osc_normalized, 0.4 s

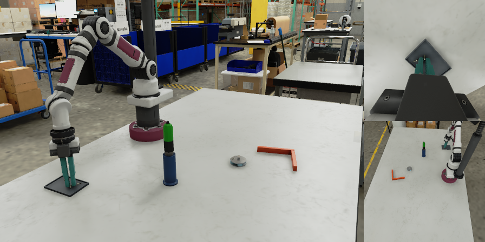R 37 -455 17, 7 -8 -99, -71 -71 1, 6. Camera 748 -943 504, -49 80 -35, 86 51 -3

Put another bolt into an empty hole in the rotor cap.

[0.119, 0.243, 0.265, 0.091, 0.075, 0.242, 1.00]
